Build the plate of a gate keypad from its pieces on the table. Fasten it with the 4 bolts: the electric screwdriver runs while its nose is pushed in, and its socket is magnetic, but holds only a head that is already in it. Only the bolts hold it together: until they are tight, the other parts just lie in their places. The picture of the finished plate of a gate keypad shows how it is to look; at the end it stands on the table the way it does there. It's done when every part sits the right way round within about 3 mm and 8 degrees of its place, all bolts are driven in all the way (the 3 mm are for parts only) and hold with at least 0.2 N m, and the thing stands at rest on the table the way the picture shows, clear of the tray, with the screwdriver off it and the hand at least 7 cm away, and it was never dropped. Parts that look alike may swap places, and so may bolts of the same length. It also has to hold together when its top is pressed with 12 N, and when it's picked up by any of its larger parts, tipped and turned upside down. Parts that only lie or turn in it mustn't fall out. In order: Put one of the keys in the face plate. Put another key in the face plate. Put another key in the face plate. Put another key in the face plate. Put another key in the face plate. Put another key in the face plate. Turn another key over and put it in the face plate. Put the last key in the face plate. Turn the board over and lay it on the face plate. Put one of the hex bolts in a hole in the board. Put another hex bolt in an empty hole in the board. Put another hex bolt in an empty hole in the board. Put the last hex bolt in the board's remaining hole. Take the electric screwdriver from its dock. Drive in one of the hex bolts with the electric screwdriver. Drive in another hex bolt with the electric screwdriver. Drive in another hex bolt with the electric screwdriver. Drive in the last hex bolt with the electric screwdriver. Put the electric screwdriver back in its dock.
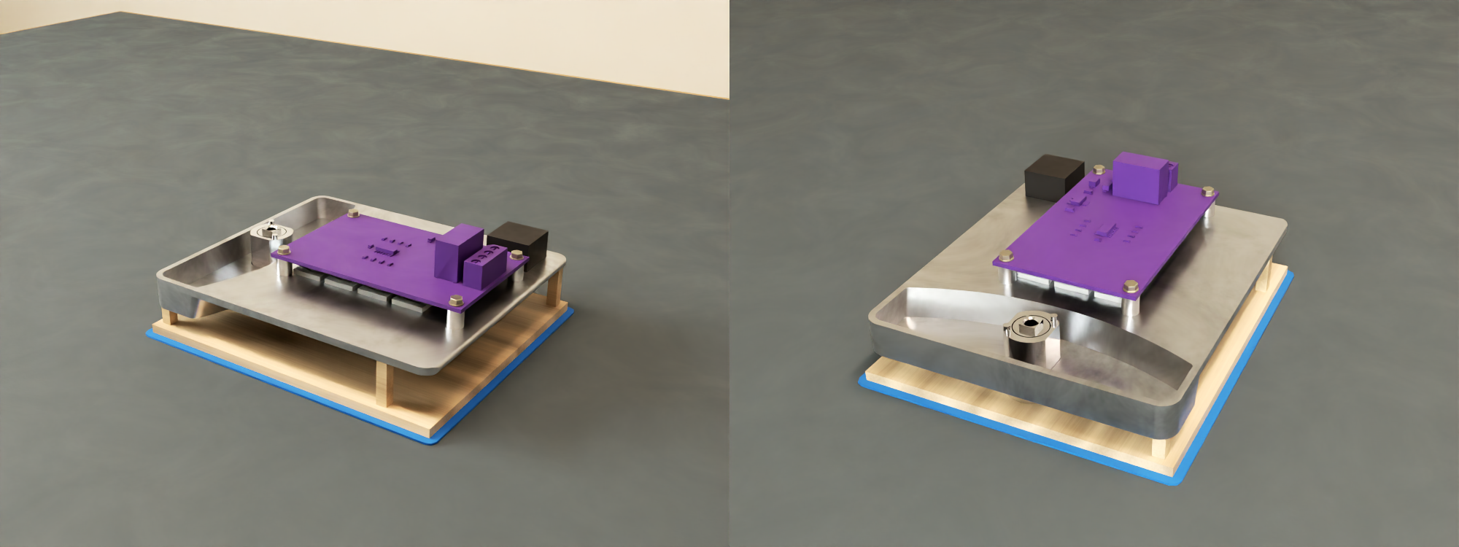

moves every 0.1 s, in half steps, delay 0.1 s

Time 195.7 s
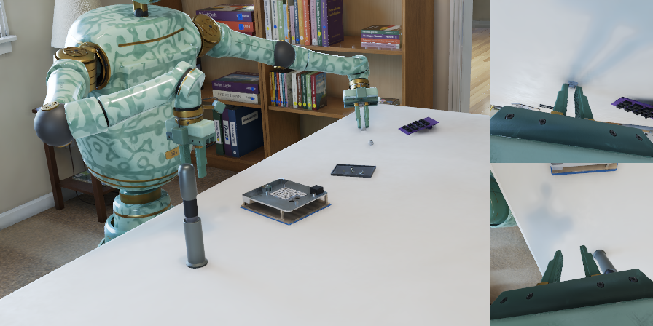C519 R462638628496600499580503441033e393596604 L583672808502574433600496498014e520611820

L500492500530500500500
L496490498550500499500
L497492497564500498500
L498496495568500498500
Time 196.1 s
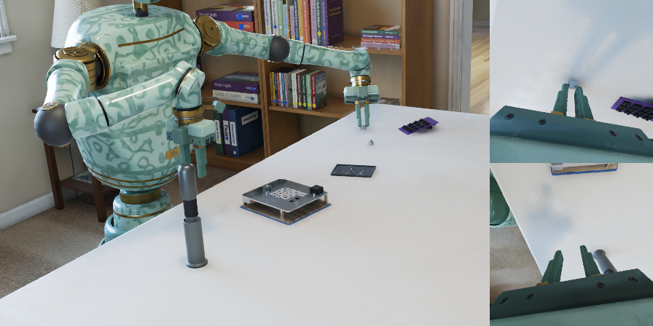C519 R462638628496600499580503441033e393596604 L583670808502590457600497497014e515603830

L500498496571502497500
L498500499572502498500
L500502500571500497500
L502504501572500498500
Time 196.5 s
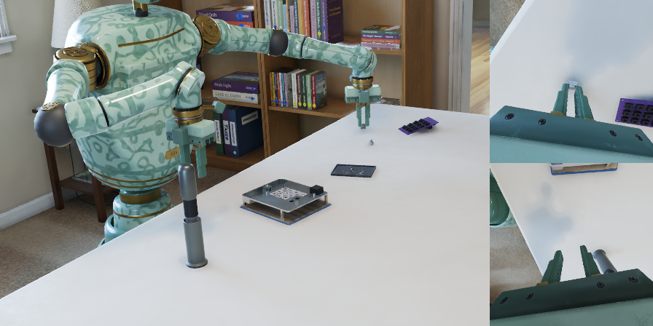C519 R462638628496600499580503441033e393596604 L582670805504600507600496495014e519604825

L502504501568500498500
L500502500559500499500
L498504499546500498500
L498504499531500498500
